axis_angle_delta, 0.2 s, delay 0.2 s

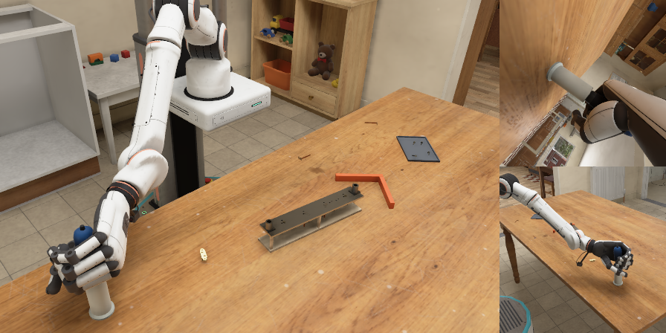R 545 -767 119, -17 -97 -15, 98 -14 -15, 0, tips 45 73 161, 29 54 106, 8 57 111, -15 53 117, -31 61 132. Base. Camera 1178 -887 717, -60 58 -55, 69 72 1

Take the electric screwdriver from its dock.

position: 0.0 0.0 -0.1; rotation: 0.08 0.16 0.98 0.4; thumb: 0.2 1.6 -1.5; index: 0.0 0.8 -1.7; middle: 0.0 0.0 -2.2; ring: 0.1 -0.1 -3.2; little: -0.1 -0.8 -5.3
base: 0.0 0.0 0.0
